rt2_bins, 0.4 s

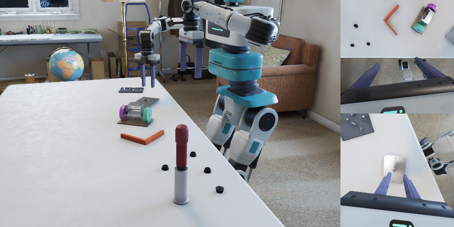R 421 -237 105, -1 1 -100, -68 73 1, 44. L 390 205 268, 0 0 -100, 0 -100 0, 128. Base. Camera 981 1400 572, -36 -87 -34, -92 39 0

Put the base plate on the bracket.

0 134 122 101 128 127 137 162 128 128 128 128 128 128 0 128 128 128
